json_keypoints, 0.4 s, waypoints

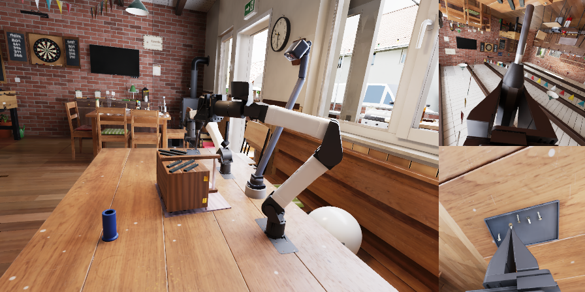R 158 -744 33, 0 1 -100, 12 99 1, 1. L 302 48 366, 65 -76 -5, 76 65 2, 34. Camera 474 923 483, -28 -93 -24, -96 27 7
{"right": {"points": [157.3, -745.3, 153.1, 156.5, -754.8, 33.0, 159.0, -733.5, 33.2]}, "left": {"points": [224.9, 139.9, 371.4, 323.1, 65.9, 366.3, 281.7, 31.0, 365.3]}}

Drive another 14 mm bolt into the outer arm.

{"right": {"points": [205.5, -698.0, 184.6, 208.9, -698.4, 64.2, 212.9, -678.9, 65.9]}, "left": {"points": [209.8, 158.6, 408.1, 283.6, 63.3, 426.5, 246.2, 42.7, 419.2]}}
